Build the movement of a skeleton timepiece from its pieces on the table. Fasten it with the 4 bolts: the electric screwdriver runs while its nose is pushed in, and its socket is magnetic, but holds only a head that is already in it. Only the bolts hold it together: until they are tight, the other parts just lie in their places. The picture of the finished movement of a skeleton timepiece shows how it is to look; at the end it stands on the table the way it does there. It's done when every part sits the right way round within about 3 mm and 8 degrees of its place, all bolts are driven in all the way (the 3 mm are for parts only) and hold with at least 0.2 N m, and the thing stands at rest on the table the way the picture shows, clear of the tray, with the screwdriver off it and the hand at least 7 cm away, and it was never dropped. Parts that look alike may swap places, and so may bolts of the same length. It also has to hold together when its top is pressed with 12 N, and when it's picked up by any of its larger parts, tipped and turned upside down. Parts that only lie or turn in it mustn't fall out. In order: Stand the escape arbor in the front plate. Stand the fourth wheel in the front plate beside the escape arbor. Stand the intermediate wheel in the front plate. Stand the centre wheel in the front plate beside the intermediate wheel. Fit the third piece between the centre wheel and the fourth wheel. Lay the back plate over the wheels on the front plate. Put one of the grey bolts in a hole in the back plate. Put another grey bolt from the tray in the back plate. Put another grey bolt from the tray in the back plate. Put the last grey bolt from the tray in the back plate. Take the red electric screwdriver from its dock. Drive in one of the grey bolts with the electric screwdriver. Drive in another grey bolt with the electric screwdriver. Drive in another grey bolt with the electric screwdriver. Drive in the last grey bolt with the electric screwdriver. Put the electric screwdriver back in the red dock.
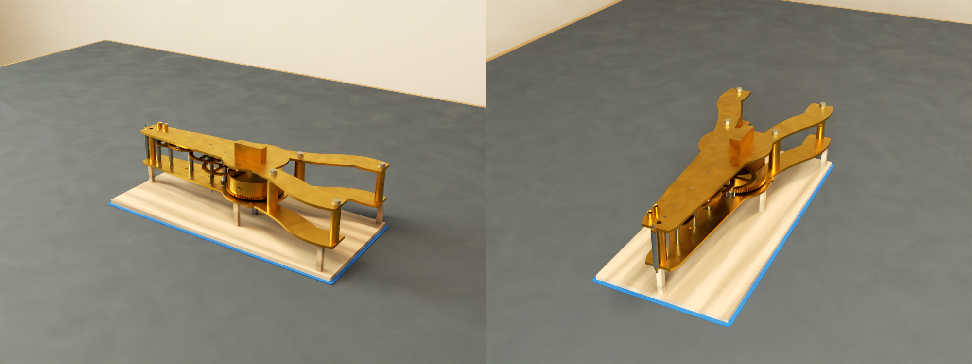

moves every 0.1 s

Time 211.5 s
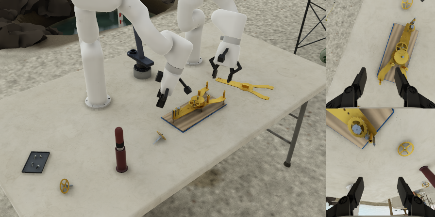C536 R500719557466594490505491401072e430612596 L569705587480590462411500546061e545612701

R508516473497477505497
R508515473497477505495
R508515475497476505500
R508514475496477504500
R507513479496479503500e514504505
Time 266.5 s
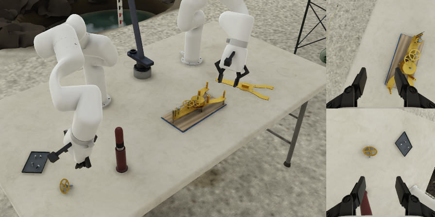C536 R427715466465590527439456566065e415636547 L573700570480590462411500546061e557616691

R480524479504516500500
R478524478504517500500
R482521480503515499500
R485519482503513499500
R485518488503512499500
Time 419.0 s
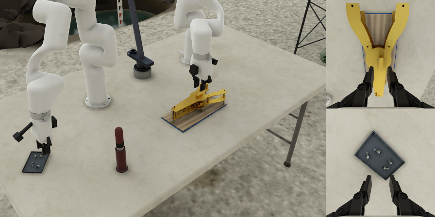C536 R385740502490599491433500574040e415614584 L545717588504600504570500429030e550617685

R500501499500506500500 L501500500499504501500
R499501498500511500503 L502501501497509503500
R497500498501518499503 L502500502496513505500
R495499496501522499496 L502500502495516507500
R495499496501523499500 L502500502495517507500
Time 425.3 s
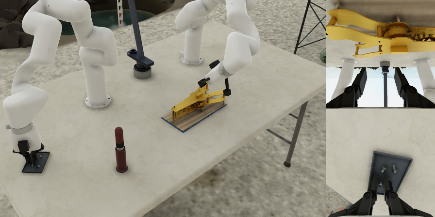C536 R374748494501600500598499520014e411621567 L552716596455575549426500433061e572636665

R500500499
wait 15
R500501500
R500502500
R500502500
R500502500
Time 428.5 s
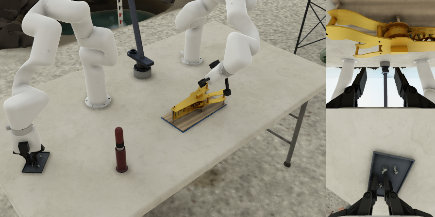C536 R374749494501600500598500520014e411622566 L552716596455575549426500433061e572636665

Re511502494
hold
hold
hold
hold
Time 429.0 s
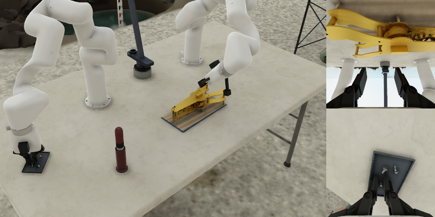C536 R374749494501600500598500520013e414622565 L552716596455575550426500433061e572636665

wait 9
R500502501500500500493
R500502501500500500493
R500502501500500500493
hold
R501500501
hold
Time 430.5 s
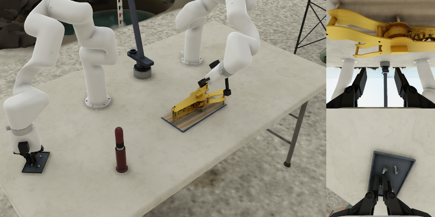C536 R374749494500600499598500520008e414622565 L552716596455575550426500433061e572636665

R501502500
R500502500
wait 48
R500497501
R500490501
R500482500
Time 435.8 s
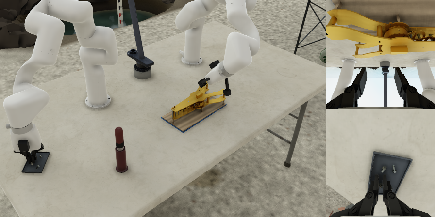C536 R374746494501600500598500520008e414621566 L552716596455575550426500433061e572636665

R500478499
R500482500
R499488500
R500495500
hold
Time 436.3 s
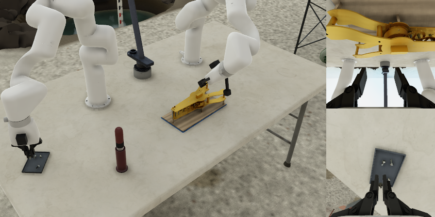C536 R374739494500600499598500520008e415618571 L552716596455575550426500433061e572636665

hold
hold
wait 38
R503499502500498500500
R508499506501495500500
R517498510503490501500
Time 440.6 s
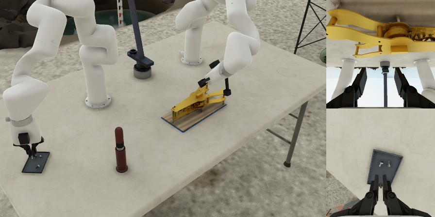C536 R376739496500600501597499525008e415618572 L552716596455575550426500433061e572636665

R528498515506484502500
R536497521507478503500
R540496527508475504500
R542494529509474505500
R543494528509473507500
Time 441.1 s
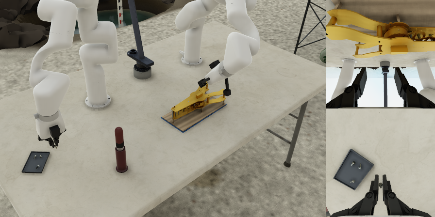C536 R397737509490599513577500564008e419614584 L552716596455574550426500433061e572636665

R543494529508472507500
R543493528507473507500
R544493528506473508500
R545492529505473509500
R542492528504473509500
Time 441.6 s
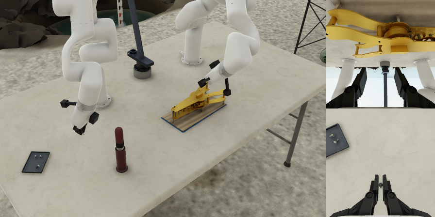C536 R420733525467594511535501594008e419611600 L552716596455574550426500433061e572636665

R542494526503473509500
R543496527502473510500
R541495526501474510500
R542495526501473510500
R542494526500473510500
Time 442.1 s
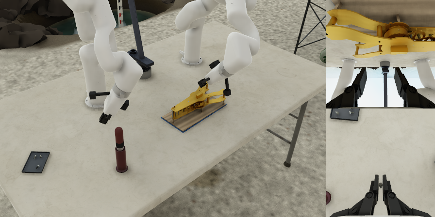C536 R442730540449586491484501599008e418612609 L552716596455575550426500433061e572636665

R543494526498473510500
R545494525497473509500
R544494525497474509500
R546492524496473508500
R546491524495473508500
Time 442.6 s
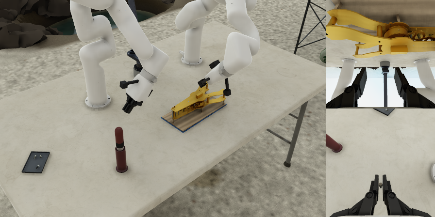C536 R466726554449575457437501578008e420612610 L552716596455575550426500433061e572636665

R544492524494473507500
R543495526493473506500
R546495526492473506500
R545494525491473505500
R545494527491473504500
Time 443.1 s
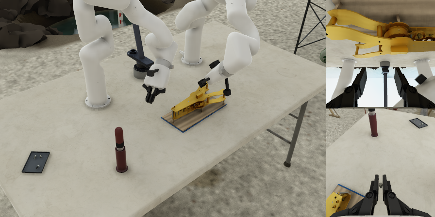C536 R490723569472561426407501536008e429612606 L552716596455575550426500433061e572636665

R545495528491473503500
R545496528490473502500
R546496529490472501500
R547494527490472500500
R546494526490472499500
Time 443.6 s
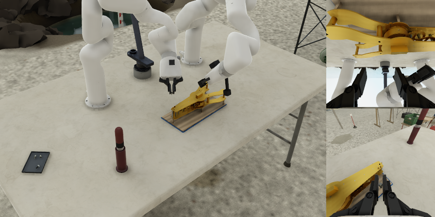C536 R515720584513546412401501486008e441614603 L552716596455575550426500433061e572636665

R544494526490472498500
R544494527490472496500
R544495528491472495500
R542497527491473495500
R539499524492476495500
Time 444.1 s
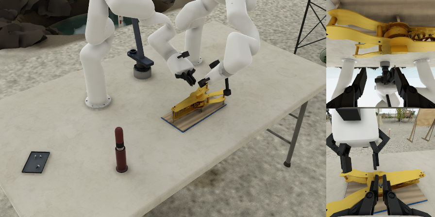C536 R539718600558529424420501440008e450617602 L552716596455575550426500433061e572636665

R530505517494481496500
R516514508497489498500
R505519502e520511492
R500515499
R500509499
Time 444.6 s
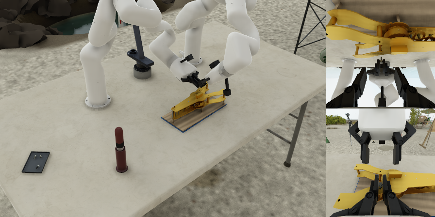C536 R545724604568524431429500430008e460623600 L552716596455575549426500433061e572636665

R500504498
hold
hold
hold
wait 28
R501502500
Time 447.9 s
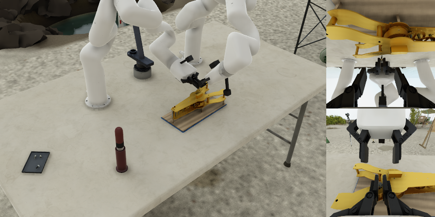C536 R545725603568524431429500430008e461623599 L552716596455575550426500433061e572636665

R502503500
hold
R501500501
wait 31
R500500501
hold
hold
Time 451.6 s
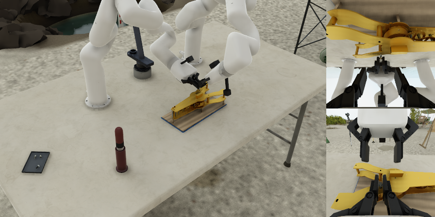C536 R545725604568524431429500430008e462624599 L552716596455575550426500433061e572636665

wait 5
R500501500
hold
R500502500
hold
R500502500
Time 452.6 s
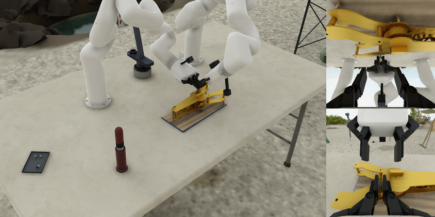C536 R545726604568524431429500430008e463624599 L552716596455575550426500433061e572636665

hold
R500501500
R500501500
hold
R500501500
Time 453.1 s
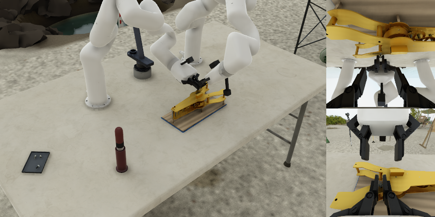C536 R546727604568524431429500430008e463625599 L552716596455575550426500433061e572636665

hold
R500501500
hold
R500501500
hold
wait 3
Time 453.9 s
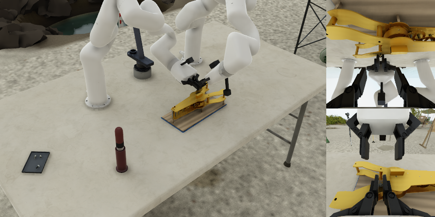C536 R546727604568524431429500430008e464625599 L552716596455575550426500433061e572636665

Re496497509
R500500500500500500507
hold
R500500500500500500500
hold
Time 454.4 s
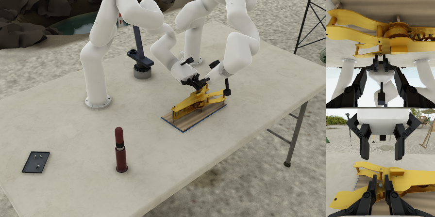C536 R546727604568524431429500430015e463624601 L552716596455575550426500433061e572636665

hold
hold
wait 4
R500498500
R499494500
R499488500
